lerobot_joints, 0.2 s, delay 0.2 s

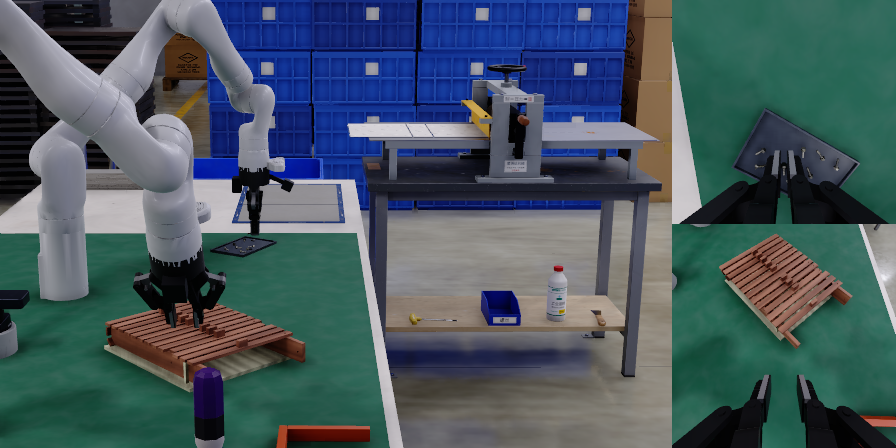R joints -63 37 -65 118 4 46 91, 389 -288 171, 0 50 -86, 100 0 0, 28. L joints -34 47 19 87 -19 49 60, 435 711 55, 0 0 -100, 0 -100 0, 6. Camera 585 -1731 669, 2 97 -24, 100 -2 0
{"right_j1.pos": -63.3, "right_j2.pos": 37.0, "right_j3.pos": -64.6, "right_j4.pos": 118.4, "right_j5.pos": 4.1, "right_j6.pos": 45.7, "right_j7.pos": 90.7, "right_grip.pos": 33, "left_j1.pos": -34.2, "left_j2.pos": 46.9, "left_j3.pos": 19.4, "left_j4.pos": 87.4, "left_j5.pos": -18.7, "left_j6.pos": 49.0, "left_j7.pos": 60.1, "left_grip.pos": 7}

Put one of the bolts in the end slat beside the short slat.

{"right_j1.pos": -63.3, "right_j2.pos": 37.0, "right_j3.pos": -64.6, "right_j4.pos": 118.4, "right_j5.pos": 4.1, "right_j6.pos": 45.7, "right_j7.pos": 90.7, "right_grip.pos": 33, "left_j1.pos": -33.3, "left_j2.pos": 42.8, "left_j3.pos": 14.9, "left_j4.pos": 89.2, "left_j5.pos": -18.2, "left_j6.pos": 53.6, "left_j7.pos": 64.5, "left_grip.pos": 0}
